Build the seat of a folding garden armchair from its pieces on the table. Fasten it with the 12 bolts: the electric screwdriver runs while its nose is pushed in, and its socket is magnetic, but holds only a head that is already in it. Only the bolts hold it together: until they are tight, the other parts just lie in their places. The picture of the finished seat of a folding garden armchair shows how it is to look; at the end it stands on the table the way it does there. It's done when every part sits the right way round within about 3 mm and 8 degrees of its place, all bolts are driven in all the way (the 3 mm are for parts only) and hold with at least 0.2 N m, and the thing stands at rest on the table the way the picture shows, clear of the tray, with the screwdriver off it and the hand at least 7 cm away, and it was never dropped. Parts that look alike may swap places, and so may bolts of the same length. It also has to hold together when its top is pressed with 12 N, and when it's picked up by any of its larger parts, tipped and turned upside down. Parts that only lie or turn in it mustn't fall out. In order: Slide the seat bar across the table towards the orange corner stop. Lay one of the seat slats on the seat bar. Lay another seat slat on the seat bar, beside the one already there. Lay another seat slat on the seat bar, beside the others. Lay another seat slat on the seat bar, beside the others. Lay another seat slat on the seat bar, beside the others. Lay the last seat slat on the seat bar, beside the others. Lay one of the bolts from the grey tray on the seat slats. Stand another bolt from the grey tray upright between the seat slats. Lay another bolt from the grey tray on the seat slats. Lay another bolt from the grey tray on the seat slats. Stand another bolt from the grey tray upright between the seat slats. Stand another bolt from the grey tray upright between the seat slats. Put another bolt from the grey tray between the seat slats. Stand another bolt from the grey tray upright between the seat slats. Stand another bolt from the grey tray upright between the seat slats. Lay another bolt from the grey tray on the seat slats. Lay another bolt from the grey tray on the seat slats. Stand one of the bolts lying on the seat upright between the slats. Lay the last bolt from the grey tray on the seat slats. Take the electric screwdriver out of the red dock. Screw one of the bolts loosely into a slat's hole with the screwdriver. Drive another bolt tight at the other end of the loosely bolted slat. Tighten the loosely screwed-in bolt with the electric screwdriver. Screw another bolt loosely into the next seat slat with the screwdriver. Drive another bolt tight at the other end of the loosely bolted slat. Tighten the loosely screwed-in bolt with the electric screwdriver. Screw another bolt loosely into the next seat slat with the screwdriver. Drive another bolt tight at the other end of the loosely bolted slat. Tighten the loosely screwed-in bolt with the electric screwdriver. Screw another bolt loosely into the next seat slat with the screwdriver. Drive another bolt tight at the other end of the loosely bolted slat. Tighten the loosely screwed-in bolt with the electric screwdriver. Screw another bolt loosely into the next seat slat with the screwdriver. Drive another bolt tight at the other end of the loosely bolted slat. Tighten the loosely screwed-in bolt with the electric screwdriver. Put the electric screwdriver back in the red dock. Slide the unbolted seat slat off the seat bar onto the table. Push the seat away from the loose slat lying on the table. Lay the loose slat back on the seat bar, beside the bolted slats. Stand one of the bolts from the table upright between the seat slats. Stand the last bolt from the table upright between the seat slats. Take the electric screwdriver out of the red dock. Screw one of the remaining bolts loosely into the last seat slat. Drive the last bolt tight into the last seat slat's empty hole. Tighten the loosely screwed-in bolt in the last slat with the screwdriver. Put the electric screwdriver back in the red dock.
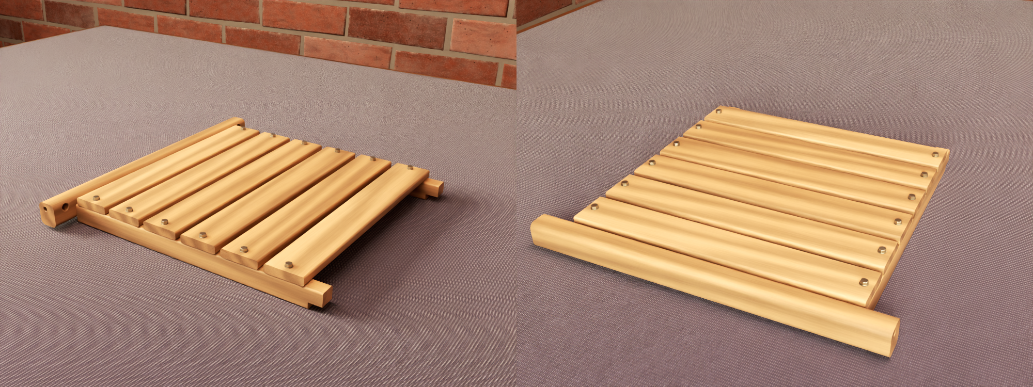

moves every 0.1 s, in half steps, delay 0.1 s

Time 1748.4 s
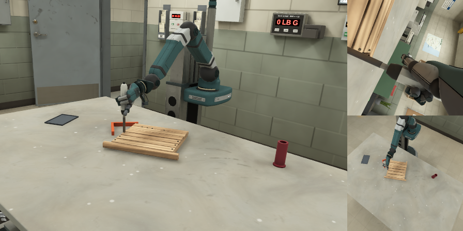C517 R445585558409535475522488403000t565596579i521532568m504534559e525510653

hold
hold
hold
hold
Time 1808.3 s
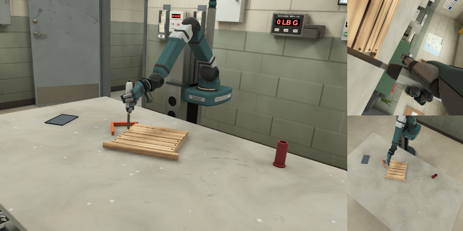C517 R449585569409533477521490403000t565596579i521532568m504534559e528504658

hold
hold
hold
hold
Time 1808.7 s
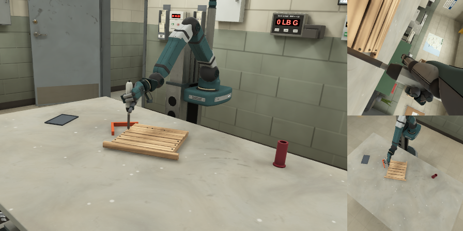C517 R449585569409534477521490403000t565596579i521532568m504534559e528504658

hold
hold
hold
hold
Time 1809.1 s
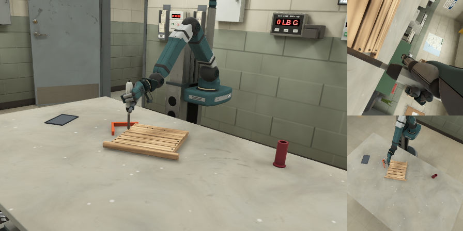C517 R449585569409534477521490403000t565596579i521532568m504533559e528504658

hold
hold
hold
hold
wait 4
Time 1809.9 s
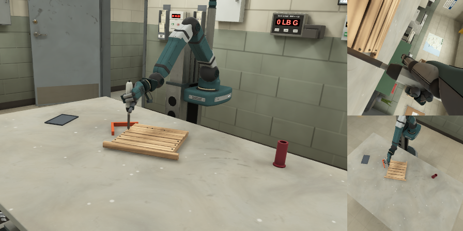C517 R449585569409534477521490403000t565596579i521532568m504533559e528504658

hold
hold
hold
hold
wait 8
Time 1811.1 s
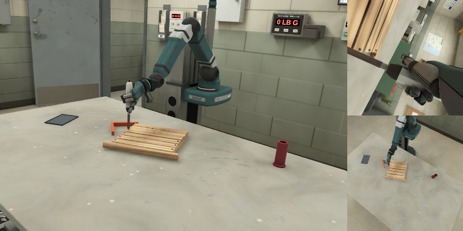C517 R449585569409534477521490403000t565596579i521532568m504533559e528504658

hold
hold
hold
hold
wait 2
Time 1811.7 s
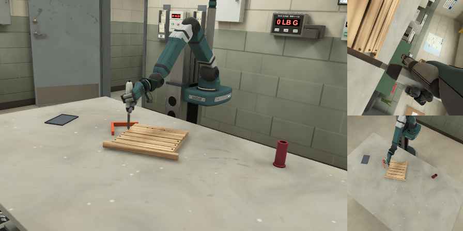C517 R449585569409534477521490403000t565596579i521532568m504533559e528504658

hold
hold
hold
hold
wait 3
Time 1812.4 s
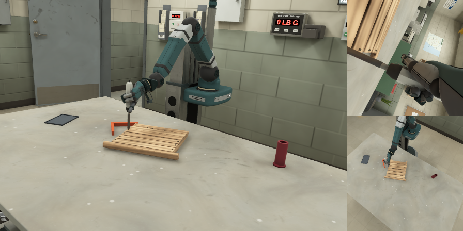C517 R449585569409534477521490403000t565596579i521532568m504533559e528504658

hold
hold
hold
hold
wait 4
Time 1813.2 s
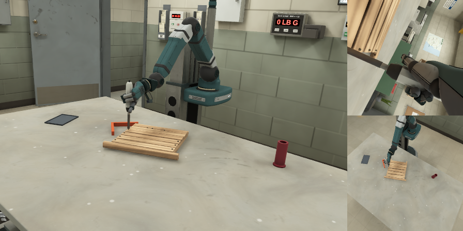C517 R449585569409534477521490403000t565596579i521532568m504533559e528504658

hold
hold
hold
hold
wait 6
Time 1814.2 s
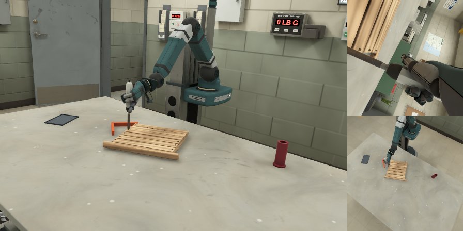C517 R449585569409534477521490403000t565596579i521532568m504533559e528504658

hold
R500502500
R500504498
R500506498
R500508500
R500510500
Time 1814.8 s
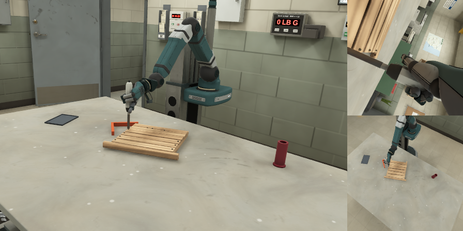C517 R449585569409534477521490403000t565596579i521532568m504534559e528504658

R500510500
R500510500
hold
R500508500500500500500
